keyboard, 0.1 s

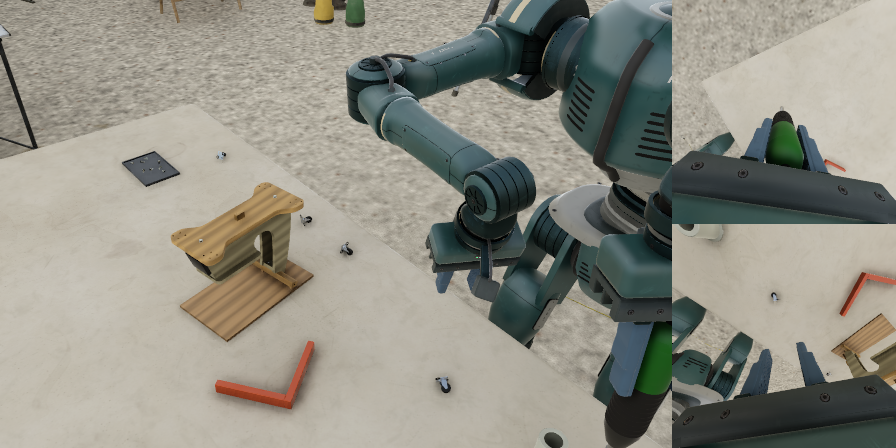R 170 550 605, -5 95 32, -99 -1 -14, 35. L 252 376 301, 1 99 -14, -100 1 -2, 34. Base. Camera 800, 0 60 80, 100 0 0

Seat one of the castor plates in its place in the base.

R> f3 s1 L> x34
